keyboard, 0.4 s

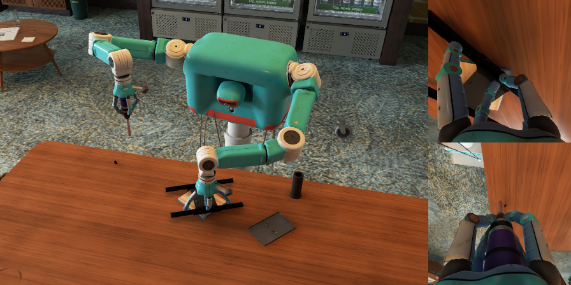R -331 894 1460, 1 100 2, -88 1 -47, 23, tips 0 -15 122, 18 0 122, 0 21 122, -18 0 122. L -15 1109 1156, 0 100 0, 21 0 -98, 3, tips 0 8 123, 79 0 120, 0 -8 124, -79 0 120. Base. Camera 1156, 0 58 81, 100 -1 0

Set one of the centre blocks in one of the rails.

R> x15 L> f2 x3
